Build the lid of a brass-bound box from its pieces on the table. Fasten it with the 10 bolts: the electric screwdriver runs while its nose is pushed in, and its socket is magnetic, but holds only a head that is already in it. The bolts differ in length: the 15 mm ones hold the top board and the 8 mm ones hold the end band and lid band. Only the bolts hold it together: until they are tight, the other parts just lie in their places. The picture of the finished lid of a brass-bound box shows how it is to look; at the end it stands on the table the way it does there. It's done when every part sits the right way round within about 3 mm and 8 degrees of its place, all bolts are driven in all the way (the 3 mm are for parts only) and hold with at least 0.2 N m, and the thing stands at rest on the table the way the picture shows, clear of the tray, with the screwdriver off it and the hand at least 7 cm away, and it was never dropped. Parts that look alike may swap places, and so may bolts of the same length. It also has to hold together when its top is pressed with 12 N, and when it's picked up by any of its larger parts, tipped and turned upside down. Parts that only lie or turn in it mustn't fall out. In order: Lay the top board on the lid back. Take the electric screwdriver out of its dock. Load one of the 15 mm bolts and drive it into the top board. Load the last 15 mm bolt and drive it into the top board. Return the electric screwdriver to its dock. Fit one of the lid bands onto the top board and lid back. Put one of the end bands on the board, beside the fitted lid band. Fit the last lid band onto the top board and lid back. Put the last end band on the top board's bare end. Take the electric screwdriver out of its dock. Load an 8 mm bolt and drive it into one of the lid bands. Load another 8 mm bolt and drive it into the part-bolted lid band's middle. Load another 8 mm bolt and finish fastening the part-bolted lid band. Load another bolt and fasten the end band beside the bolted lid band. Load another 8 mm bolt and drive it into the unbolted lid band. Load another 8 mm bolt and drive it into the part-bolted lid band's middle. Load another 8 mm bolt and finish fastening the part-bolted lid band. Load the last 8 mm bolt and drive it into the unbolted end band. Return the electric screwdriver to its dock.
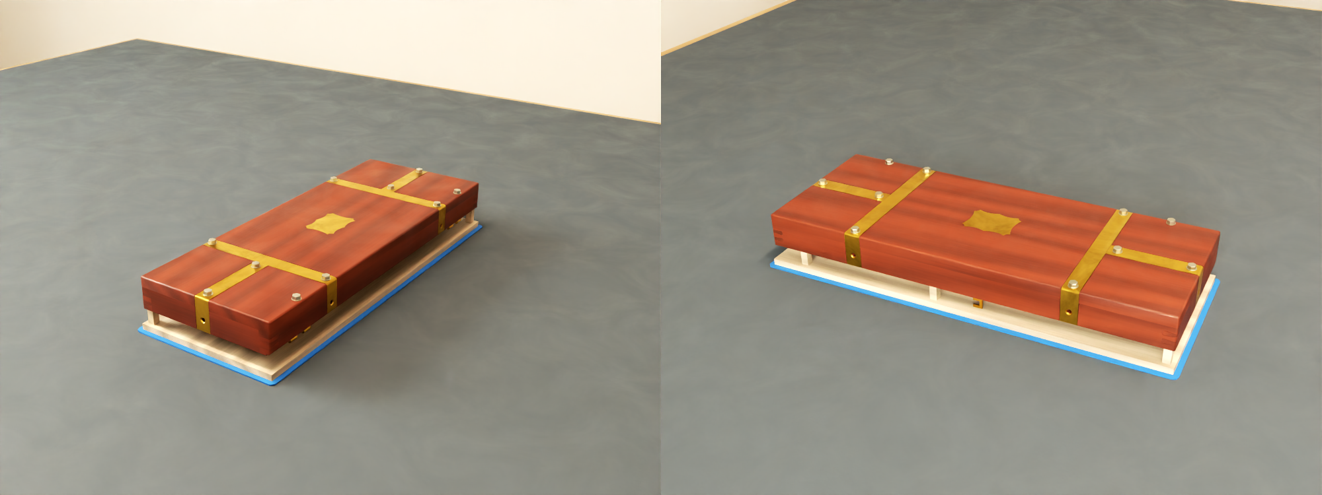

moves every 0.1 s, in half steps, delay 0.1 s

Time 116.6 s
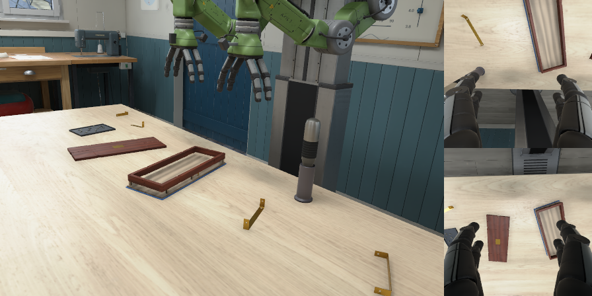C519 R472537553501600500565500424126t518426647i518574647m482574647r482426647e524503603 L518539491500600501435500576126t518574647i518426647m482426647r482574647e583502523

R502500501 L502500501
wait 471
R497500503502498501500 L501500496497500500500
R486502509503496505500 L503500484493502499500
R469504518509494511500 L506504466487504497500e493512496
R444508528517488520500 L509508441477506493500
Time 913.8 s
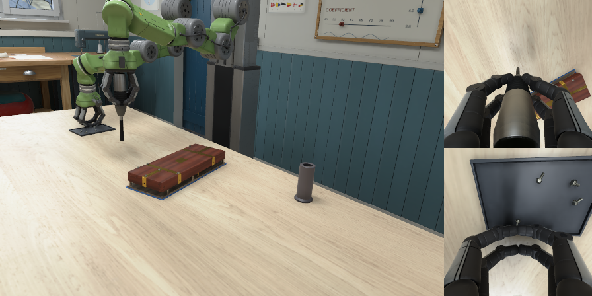C519 R372601610496599512434507425000t518495630i518505630m482506630r482494631e417528666 L430555518498600499592502540012t519513645i518485645m482488644r482512644e474504581

Rm500496498 Li506528485m506521489r506476486
Li506528485m506521489r506476486
Li506528485m506521489r506476486
Li506528485m506521489r506476486
Li506528485m506521489r506476486
Li506528485m506521489r506476486
Li506528485m506521489r506476486
Li506528485m506521489r506476486
Li506528485m506521489r506476486
Rt500499500i500500499m500498499r500502499 Li506528485m506521489r506476486
Rt500496501i500504501m500502500r500498500 Li506528485m506521489r506476486
Rt500494501i500507501m500505500r500495500 Li506528485m506521489r506476486
Rm500505500r500495500 Li506528485m506521489r506476486
Rm500504500 Li506528485m507521489r506476486
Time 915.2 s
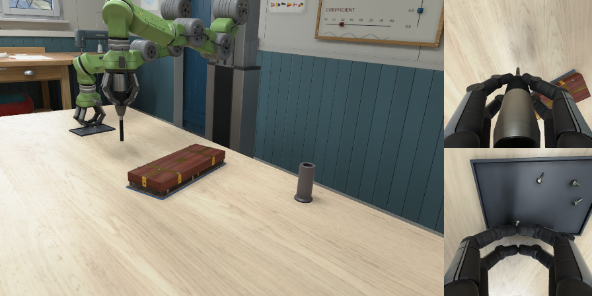C519 R372601610496599512434507425001t518491631i518508630m482508631r482492631e417528666 L430555518498600499592502540012t519513645i518485645m482488644r482512644e474504581

Li506528485m507521489r506476486
Li506528485m507521489r506476486
Li506528485m507521489r506476486
Li506528485m507521489r506476486
R503496503 Li506528485m507521489r506476486
R503492503 Li506528485m507521489r506476486
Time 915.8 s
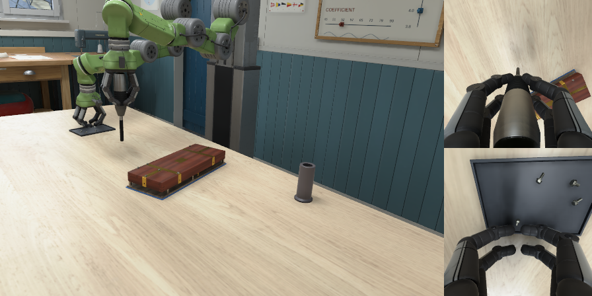C519 R372600610496599512434507425008t518488631i518512631m482512631r482488631e417528666 L430555518498600499592502540012t519513645i518485645m482488644r482512644e474504581

R500486503 Li506528485m507521489r506476486
R500484503 Li507528485m507521489r506475486
R500484503 Li507528485m507521489r506475486
R500490503 Li507528485m507521489r506476486
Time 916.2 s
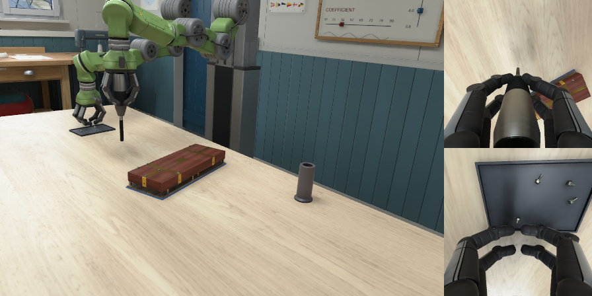C519 R372598610496599512434507425008t518488631i518512631m482512631r482488631e418527666 L430555518498600499592502540012t519513645i518485645m482488644r482512644e474504581

Li507528485m507521489r507476486
Li507528485m507521489r507476486
Li507528485m507521490r507475486
Li507528485m507521490r507475486
Li507528485m507521489r507475486
Li507528485m507521489r507476486
Li507528485m507521489r507476486
Li507528485m507521489r507476486
Lt497483491i507528485m507521490r507475486
Li507528485m507521490r507475486
Li507528485m507521490r507475486
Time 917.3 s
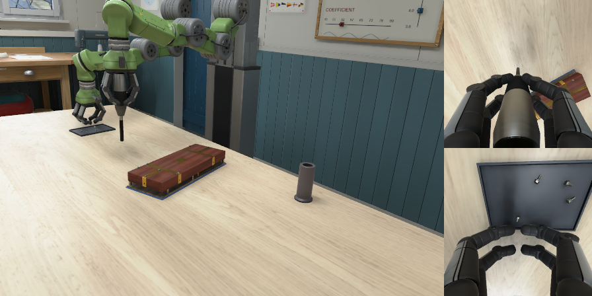C519 R372597610496599512434507425008t518488631i518512631m482512631r482488631e418527666 L430555518498600499592502540012t519513645i518485645m482488644r482512644e474504581

Li507528485m507521490r507476486
Li507528485m507521490r507476486
Li507528485m507521490r507476486
Li507528485m507521490r507476486
Li507528485m507521490r507476486
Li507528485m507521490r507476486
Li507528485m507521490r507476486
Li507528485m507521490r507476486
Li507528485m507521490r507476486
Li507528485m507521490r507476486
Li507528485m507521490r507476486
R503500503497508500500 Li507528485m507521490r507476486
R506504502494518500500 Li507528485m507521490r507476486
R507508504492526501500 Li507528485m507521490r507476486
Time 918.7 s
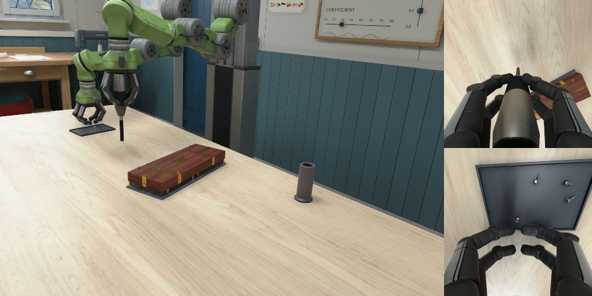C519 R372598610497599511431506428008t518488631i518512631m482512631r482488631e418527666 L430555518498600499592502540012t519513645i518485645m482488644r482512644e474504581

R509508505490530502500 Li507528485m507521490r507476486
R509508505490530502500 Li507528485m507521490r507476486
R509508502492528501500 Li507528485m507521490r507476486
R504506501494518500500 Li507528485m507521490r507476486
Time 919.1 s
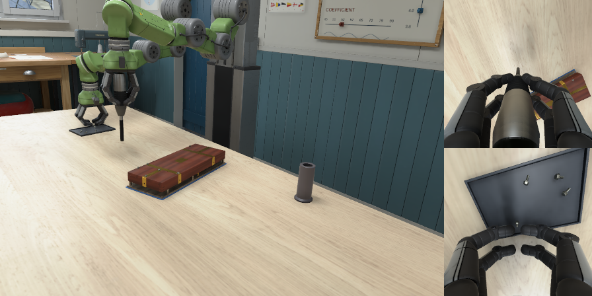C519 R374600610497600505417501444008t518488631i518512631m482512631r482488631e419529669 L430555518498600499592502540012t519513645i518485645m482488644r482512644e474504581

R502504501 Li507528485m507521490r507476486
R502506504 Li507528485m507521490r507476486
R502504504 Li507528485m507521490r507475486
R500502503 Li507528485m507521490r507475486
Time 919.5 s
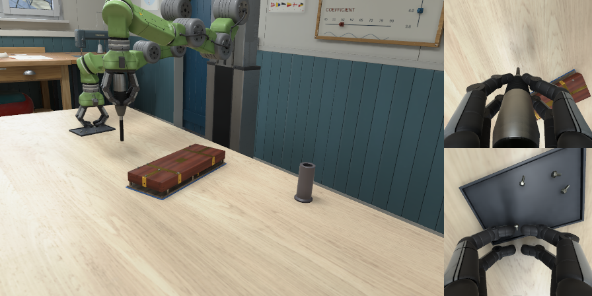C519 R374601610497600504414500448007t518489630i518512630m482512631r482488631e420529670 L430555518498600499592502540012t519513645i518485645m482488644r482512644e474504581

Li507528485m507521490r507476486
Li507528485m507521490r507476486
Rt500499501 Li507528485m508521490r507476486
Li507528485m508521490r507475486
Ri500501501 Li507528485m508521490r507475486
R502500504t500499501 Li507528485m508521490r507475486
R502498504 Li507528485m508521490r507476486
R502496504 Li507528485m508521490r507476486
Li507528485m508521490r507475486
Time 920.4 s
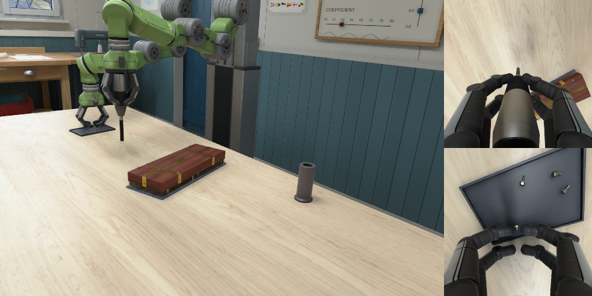C519 R374601610497600504414500448009t518488631i518512631m482512631r482488631e420529670 L430555518498600499592502540012t519513645i518485645m482488644r482512644e474504581

Li507528485m508521490r507475486
Li507528485m508521490r507475486
Li507528485m508521490r507475486
Li507528485m508521490r507475486
Rt500504500i500496500m500497500r500504500 Li507528485m508521490r507475486
Rt500506500i500494500m500495500r500505500 Li507528485m508521490r507475486
Rm500495500r500505500 Li507528485m508521490r507475486
Rt500505500i500494500m500495500r500505500 Li507528485m508521490r507475486
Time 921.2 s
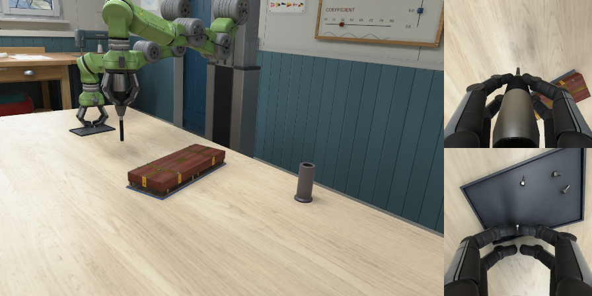C519 R374601610497600504414500448001t518492631i518509631m482509631r482492631e420529670 L430555518498600499592502540012t519513645i518485645m482488644r482512644e474504581

Rt500501499i500498499m500498499r500502499 Li507528485m508521490r507475486
Rt500502498i500496498m500496498r500504498 Li507528485m508521490r507475486
Ri500495497r500504498 Li507528485m508521490r507475486
Rr500504498 Li507528485m508521490r507475486
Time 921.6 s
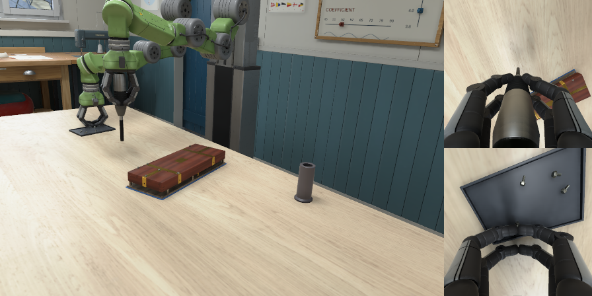C519 R374601610497600504414500448000t518493631i518506631m482507631r482494631e420529670 L430555518498600499592502540012t519513645i518485645m482488644r482512644e474504581

Ri500496498 Li507528485m508521490r507475486
Lt497483492i507528485m508521490r507475486
Li507528485m508521490r507475486
Li507528485m508521490r507475486
Li507528485m508521490r507475486
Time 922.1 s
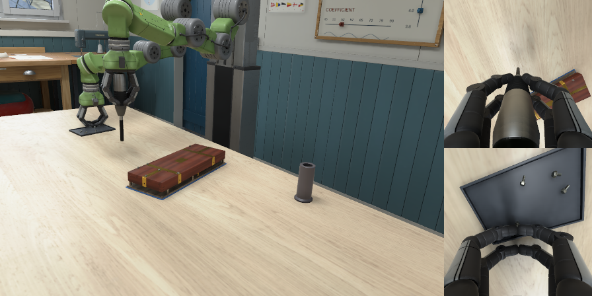C519 R374601610497600504414500448000t518493631i518506631m482507631r482494631e420529670 L430555518498600499592502540012t519513645i518485645m482488644r482512644e474504581

Li507528485m508521490r507475486
Li507528485m508521490r507475486
Li507528485m508521490r507475486
Li507528485m508521490r507475486
Li507528485m508521490r507475486
Li507528485m508521490r507475486
Li507528485m508521490r507475486
Li507528485m508521490r507475486
Li507528485m508521490r507475486
Li507528485m508521490r507475486
Li507528485m508521490r507475486
Li507528485m508521490r507475486
Li507528485m508521490r507475486
Li508528485m508521490r507475486
Li508528485m508521490r507475486
Li508528485m508521490r507475486
Li508528485m508521490r507475486
Li508528485m508521490r507475486
Li508528485m508521490r507475486
Li508528485m508521490r507475486
Li508528485m508521490r507475486
Li508528485m508521490r507475486
Li508528485m508521490r507475486
R500498503 L502496507502498501500i508528485m508521490r507475486
R500496503 L504498514505496507500i508528485m508521490r507475486
R500492503 L507504525512492513500i508528485m508521490r508475486e517518502
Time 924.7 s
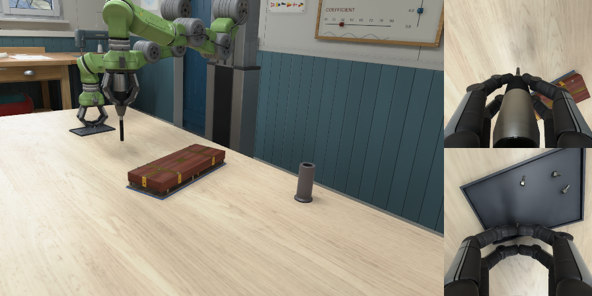C519 R374601610497600504414500448000t518493631i518506631m482507631r482494631e420529670 L430555518497600500591502541012t519513645i518485645m482488644r482512644e474504581

R502488504 L514510536520486520500i508528485m508521490r508475486
R504478501498500499500 L516514546525480527500i508528485m508521490r508475486e539532510
R508462497497498497500 L518516555529478531500i508528485m508521490r508475486
R516448490494496495500i500496497 L521520561532478533500i508528485m508521490r508475486
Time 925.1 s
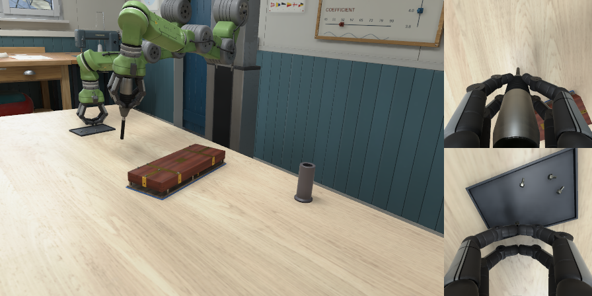C519 R374597610498600503415500448000t518493631i518506631m482507631r482494631e420529671 L431558527480597514585510552012t519513645i518485645m482488644r482512644e481509583

R526430483488492490500 L521520561535478533500i508528485m508521490r508475486
R535428472483486483500 L520520560535478530500i508528485m508521490r508475486
R541438462477482478500 L517520560538480530500i508528485m508521490r508475486e540538527
R552460452473478474500t500502499 L516520561539482528500i508528485m508521490r508475486
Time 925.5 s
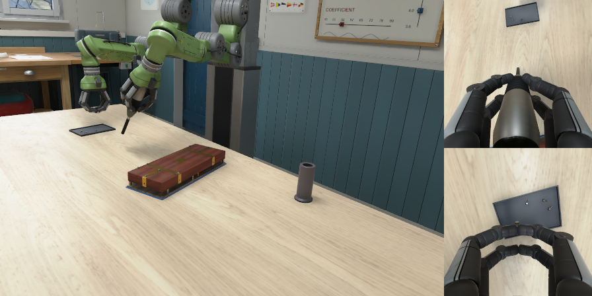C519 R381583604507600493419502441000t518493631i518506631m482507631r482494631e421524672 L435562540455584531572514568012t519513645i518485645m482488644r482512644e492515590

R558484445469474468500 L517518560540484527500i508527485m508521490r508475486
R561504442466472466500 L517516557540484527500i508527485m508522489r508475486e530530526
R558524445468474470500e486518485 L517520554537486524500i508527485m508522489r508476486e526540525
R551542454473478474500 L515516544531488519500i508527485m508522489r508476486
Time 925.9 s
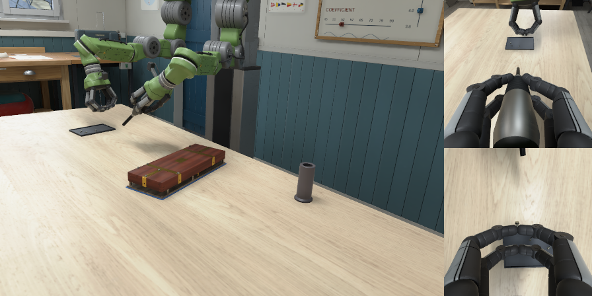C519 R394582592531592475432503426000t518493631i518506631m482507631r482494631e419524670 L438567552435562545561506579012t519513645i518486645m482488644r482512644e500523597

R540556463476484479500i500496498 L508506531522492514500i508527485m508522489r508475486
R529560475482488484500 L504504520513496509500i508527485m508522489r508475486
R519544484488492490500 L502500510i508527485m508522489r508475486
R509524492492496493500 Li508527485m508522489r508475486
